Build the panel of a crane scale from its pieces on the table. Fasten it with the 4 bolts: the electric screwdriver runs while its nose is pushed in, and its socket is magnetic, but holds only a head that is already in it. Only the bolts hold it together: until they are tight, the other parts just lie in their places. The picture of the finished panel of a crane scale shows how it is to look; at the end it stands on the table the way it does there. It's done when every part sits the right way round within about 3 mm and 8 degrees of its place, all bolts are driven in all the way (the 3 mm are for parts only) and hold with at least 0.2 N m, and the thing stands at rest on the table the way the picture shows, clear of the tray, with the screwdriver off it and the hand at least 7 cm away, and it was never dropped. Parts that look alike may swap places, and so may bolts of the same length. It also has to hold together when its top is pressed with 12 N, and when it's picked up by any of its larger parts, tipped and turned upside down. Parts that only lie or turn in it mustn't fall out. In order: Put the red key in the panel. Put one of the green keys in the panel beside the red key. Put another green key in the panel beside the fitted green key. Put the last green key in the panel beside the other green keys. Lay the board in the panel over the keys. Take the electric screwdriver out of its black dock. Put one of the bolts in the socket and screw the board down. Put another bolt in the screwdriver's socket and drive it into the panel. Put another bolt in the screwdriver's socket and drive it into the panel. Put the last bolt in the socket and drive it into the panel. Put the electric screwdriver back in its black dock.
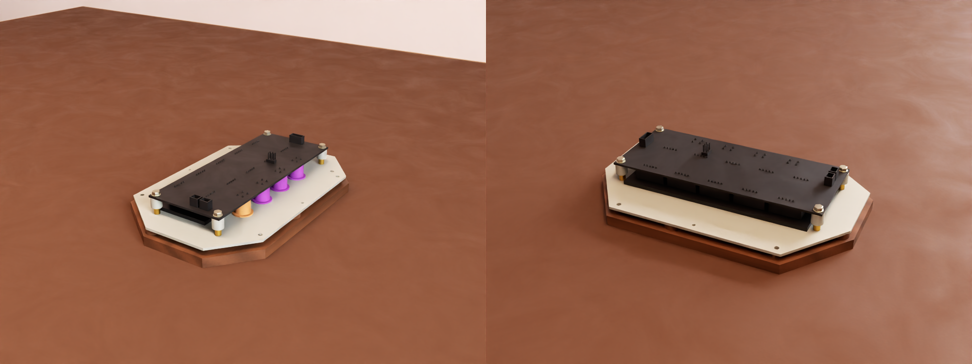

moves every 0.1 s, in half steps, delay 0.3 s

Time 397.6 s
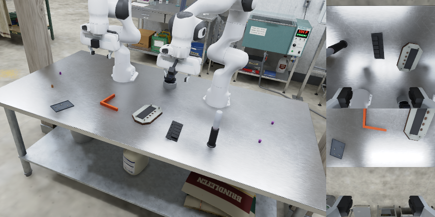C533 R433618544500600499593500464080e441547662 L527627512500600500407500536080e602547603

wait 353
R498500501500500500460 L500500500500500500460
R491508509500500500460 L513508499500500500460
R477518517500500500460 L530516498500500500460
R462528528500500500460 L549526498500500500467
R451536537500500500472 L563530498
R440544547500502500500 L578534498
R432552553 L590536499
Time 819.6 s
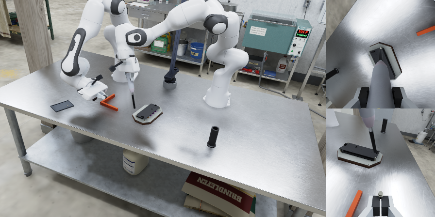C533 R436686557590527466469486406002e427567621 L467654558519594471448535578032e570565575

R541498499504502489500 L451440494525498517500
R528498498 L455446492523498516500
R513500501 L459460492516500510500
L466472493509500505500
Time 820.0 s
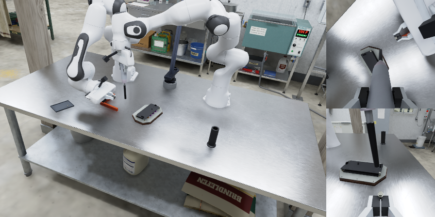C533 R448685557592515464464499407002e428570619 L457640557506599489445513582032e572565573

L478494501503500503500
L491508500
hold
R500500500 L500502500
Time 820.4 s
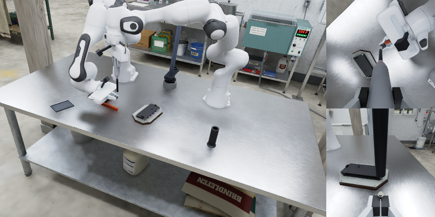C533 R450685557592514464464500407002e429570618 L449633556500600499444500583032e569569570

hold
hold
hold
hold
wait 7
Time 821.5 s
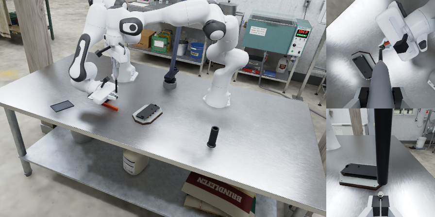C533 R450685557592514465464500407002e429570618 L449634556499600499444500583032e568570570

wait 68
L501506502
L501514502
L503516501
L503514501
L500510500
L500508500
L500506500e501504493
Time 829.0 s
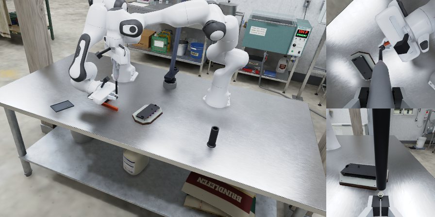C533 R450685557592514465464500407002e429570618 L449637556499600499444500583032e568570569

L501504502
L500504500
L500504500
L502506499
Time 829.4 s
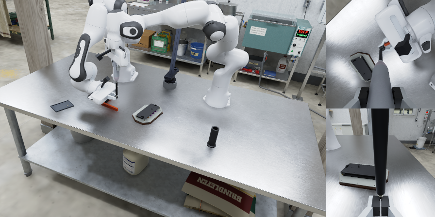C533 R450685557592514465464500407002e429570618 L449639556499600499444500583032e568570569

L502508499
L502510499
L502512499
L500512500
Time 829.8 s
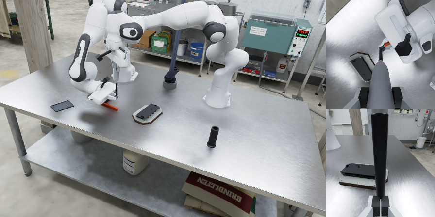C533 R450685557592514465464500407002e429570618 L449640556499600499444500583032e568571568

hold
hold
hold
L500504500
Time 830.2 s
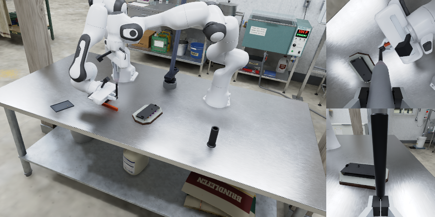C533 R450685557592514465464500407001e429570618 L449641556499600499444500583032e568571568

L500498500
L500496500
L500498500
L500498500
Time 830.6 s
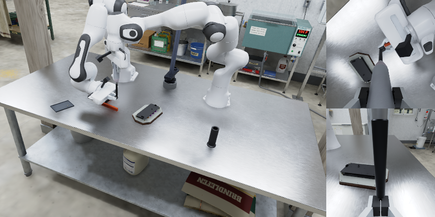C533 R450685557592514464464500407001e429570618 L449641556499600499444500583032e568571568

hold
hold
hold
hold
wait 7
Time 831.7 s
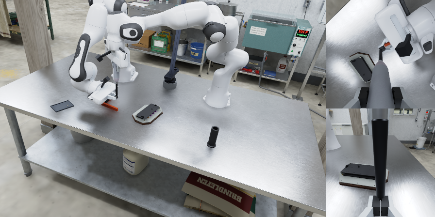C533 R450685557592514465464500407001e429570618 L449641556499600499444500583032e568571568

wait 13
R500500500500500500514
R500500500500500500511
hold
hold
hold
hold
hold
hold
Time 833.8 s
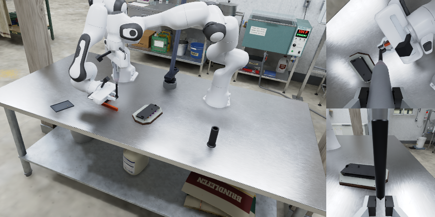C533 R450685557592514465464500407012e429570618 L449641556499600499444500583032e568571568

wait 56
R495500502 L502496499
R487500506 L505492498
R477500508 L513488494
R470502511 L520490491
R457504511493498508500 L531500486
R447506509481496517500 L542510481
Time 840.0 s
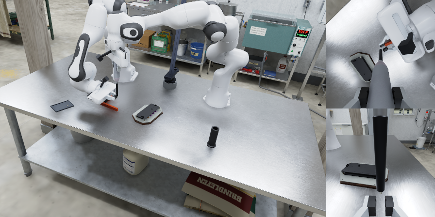C533 R448685557592514464464500407012e429570619 L450640556499600499444500583032e569570568

R450506505472494526500 L556516473
R458508504466490533500 L568522465e551474501
R466508502461486540500 L578524463
R466508502457484541500 L582526463
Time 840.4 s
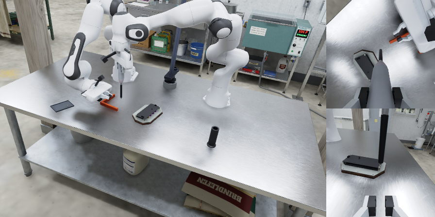C533 R438686560591520465467484407012e425569619 L459641552499600499444500583032e576565569

R466506502457482541500 L582526463
R464508503460480542500 L581530461e544478515
R464508503460478542500 L572530465
R465508505460474542500 L561528470
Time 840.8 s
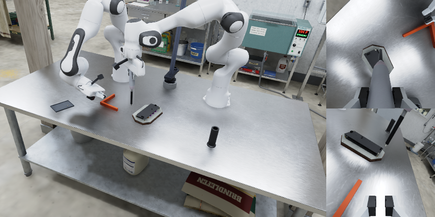C533 R431688560588533466485453413012e426567622 L474646545499600499444500583032e585560571

R467508504462472541500 L543526478
R466508502463470541500 L530526484
R464510503466468542500e514492507 L517522494
R463508501465466540500 L508518499
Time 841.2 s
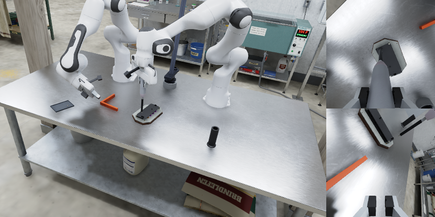C533 R423690561581550469518429432012e427565625 L488653538499600499444500583032e593556574

R465506500467464539500 L502510499
R464506503469462538500
R466506502471460537500
R464508503473458536500
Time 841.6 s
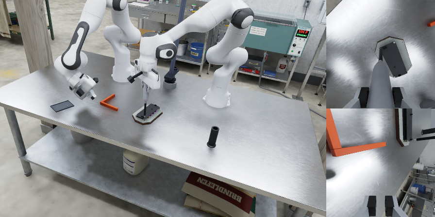C533 R415691562571565473553425461012e429563627 L491658537499600499444500583032e594556574

R466508502474456536500
R465508505476456535500
R465506505479454536500
R464506503479452536500
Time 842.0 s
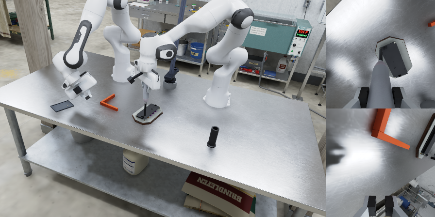C533 R406693562558579478581441503012e430561628 L491658537499600499444500583032e594557573

R464508503482450532500
R462510504483450532500
R462508504486448533500
R464506503488448532500e509504491
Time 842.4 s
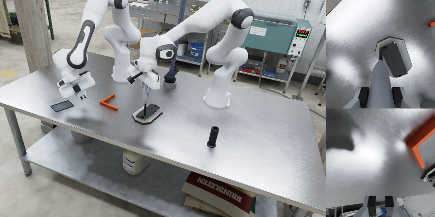C533 R399694563545588482586463536012e431561629 L491658537499600499444500583032e594557573

R464506503492448530500
R464508503495448528500
R465508505496448526500
R469508505497450523500
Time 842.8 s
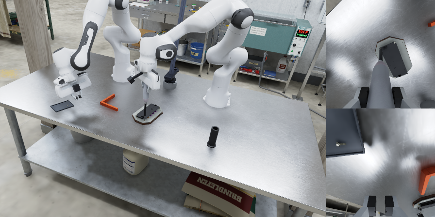C533 R390696563528595489567489574012e432562627 L491658537499600499444500583032e594556573

R471508504499456522500
R473508503500460520500
R471508504501462517500
R469508503503464516500
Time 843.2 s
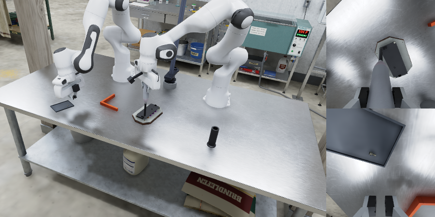C533 R384697564515599494539500592012e432563626 L491658537499600499444500583032e594556573

R462512504504468514500
R458514504503474512500e497518479
R465518505503484507500
R483520501
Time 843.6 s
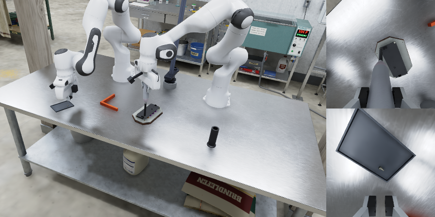C533 R377699564503600498509501600012e431565623 L491658537499600499444500583032e594556573

R494514501
R498506501
hold
hold
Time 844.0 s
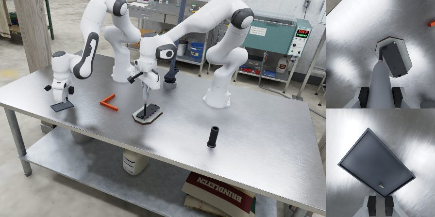C533 R372702565500600500501500600012e430568620 L491658537499600499444500583032e594556573

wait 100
R500502500
R500514500 L501504502
R500526500 L503508501
R500530500 L503508501
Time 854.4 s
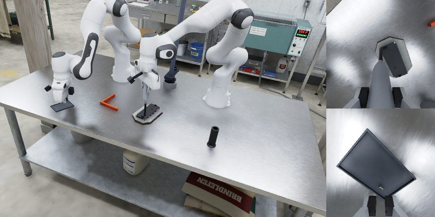C533 R372703565499600500502500600012e430568620 L491658537499600499444500583032e594556573

R499524498 L500504500
R498516501 L500504500
R500510500
R500506500 L502502499
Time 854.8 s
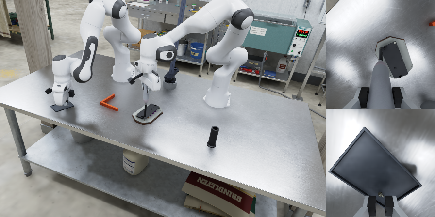C533 R371708565499600500502500600012e429572617 L492659537499600499444500583032e594557573

R501506502 L499502498
R500506500 L499504498
L500504500
R500504500
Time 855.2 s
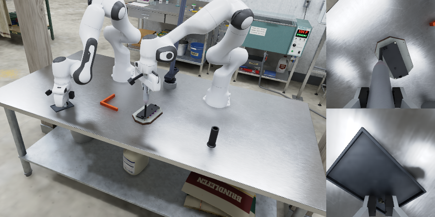C533 R371710565499600500502500600012e428573616 L492660537499600499444500583032e594557572

L500502500
hold
hold
R499500498498500501488
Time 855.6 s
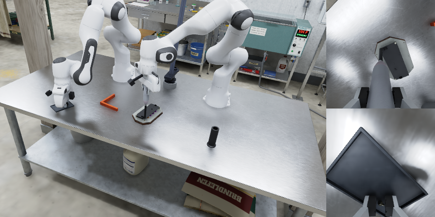C533 R371711565499600500502500600012e428573615 L492661537499600499444500583032e594557572

hold
R500500500
hold
hold
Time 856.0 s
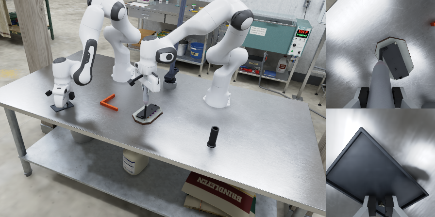C533 R371711565499600499502501600006e427573615 L492661537499600499444500583032e594558572

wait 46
R500496500
R497488503 L498502501
R490484507 L498504501
R484492509 L498506501
R483500510 L500506500
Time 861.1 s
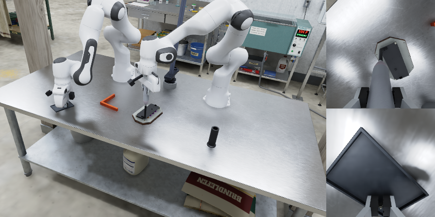C533 R371710565499600499502501600006e428572616 L492661537499600499444500583032e593558571

R490506507 L501506502
R496508502 L503508501
R500508500
R500506500
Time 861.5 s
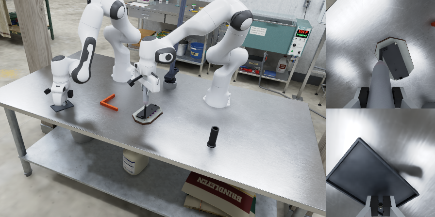C533 R369709567499600499502501600006e427572617 L491662537500600499444501583032e593558571

R500506500 L500506500
R500504500500500500514
R500502500500500500505
hold
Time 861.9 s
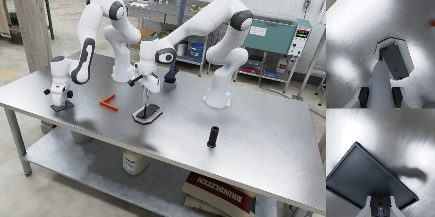C533 R368710567499600499502501600006e426573616 L491662537499600499444501583032e593558571

hold
hold
hold
hold
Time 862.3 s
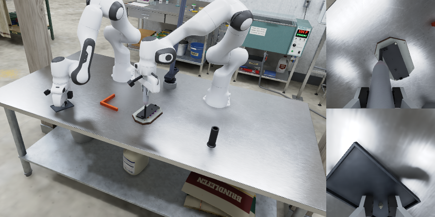C533 R368711567499600499502501600018e426573616 L491662537500600499444501583032e593558571

L502506499
hold
hold
R501496502 L501506502
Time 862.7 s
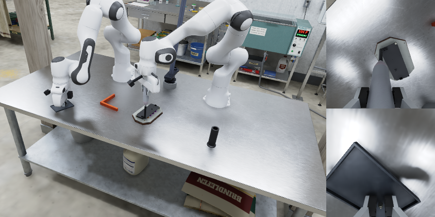C533 R368711567499600499502501600011e426573616 L491662537500600499444501583032e593558571

R503488501
R506482499 L501506502
R514484498
R521490497 L502506499
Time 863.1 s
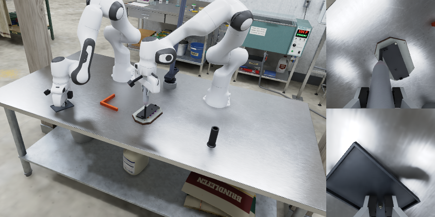C533 R368710567499600499502501600011e426573616 L491663537499600499444500583032e593558571

R521496497
R515498500e513498499
L501506502
hold
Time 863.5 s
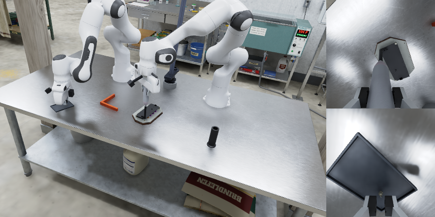C533 R372707567499600499502501600011e428570618 L491663537499600499444500583032e593558571

L501506502
hold
hold
hold
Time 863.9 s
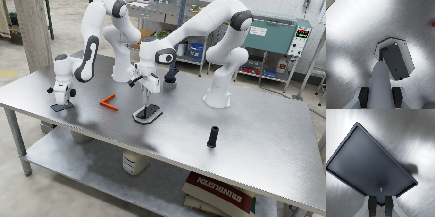C533 R373707567499600499502501600011e429570618 L491663537499600499444501583032e593558571

L500506500
hold
L502506499
L503506501
